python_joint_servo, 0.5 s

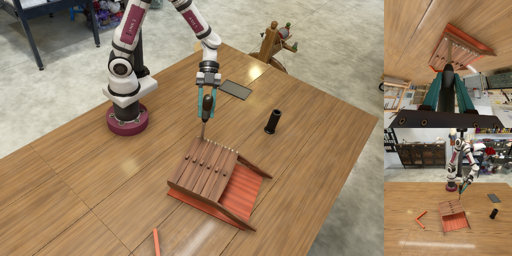R joints -47 15 127 -74 71 115, 320 89 203, 46 -55 -70, 76 65 0, 29. Camera 682 -484 829, -41 56 -72, 75 65 8
arm.servo_j([-0.817, 0.257, 2.208, -1.292, 1.238, 2.002])
arm.gripper.move(0.029)

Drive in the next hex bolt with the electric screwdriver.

arm.servo_j([-0.815, 0.265, 2.210, -1.289, 1.229, 2.011])
arm.gripper.move(0.000)
